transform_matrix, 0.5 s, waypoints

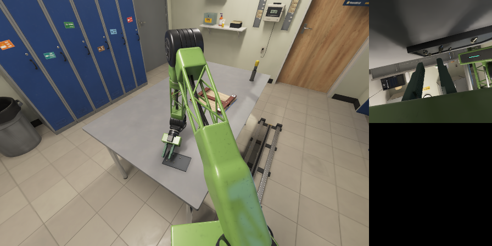R 527 250 28, -82 35 -45, -39 -92 0, 29. Base. Head -5 42. Camera 23 187 748, 74 -7 -67, -9 -100 0
matrix: 0.415 -0.393 -0.820 0.527 -0.177 -0.920 0.351 0.250 -0.892 0.000 -0.451 0.028; gripper: 0.029
base: 0.000 0.000 0.000
head: -0.089 0.733

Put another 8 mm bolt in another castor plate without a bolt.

matrix: 0.402 -0.457 -0.794 0.521 -0.206 -0.890 0.407 0.250 -0.892 0.000 -0.452 0.019; gripper: 0.010
head: -0.086 0.734
